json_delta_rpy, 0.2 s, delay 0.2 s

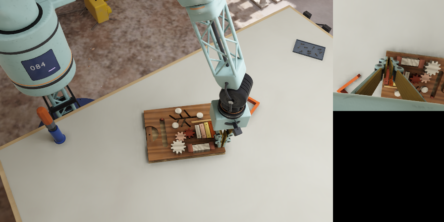R 745 464 47, 1 1 -100, -44 -90 -1, 5. Base. Camera 1094 -7 1103, -47 29 -83, 54 84 -1

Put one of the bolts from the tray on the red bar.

{"arm": {"position": {"x": -1.4, "y": 1.3, "z": 0.1}, "grip": 0.05}}
